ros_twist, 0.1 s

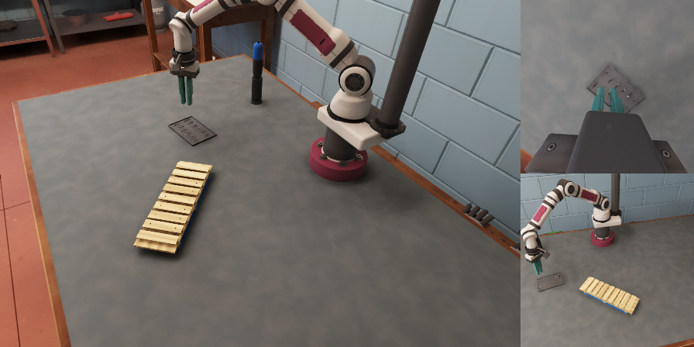R 308 -411 94, 1 -8 -100, -73 68 -7, 11. Camera 667 580 685, -42 -63 -66, -85 53 4

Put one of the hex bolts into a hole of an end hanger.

twist: {linear: {x: -0.045, y: 0.091, z: -0.009}, angular: {x: 0.17, y: -0.06, z: -1.53}}
gripper: {position: 0.008}
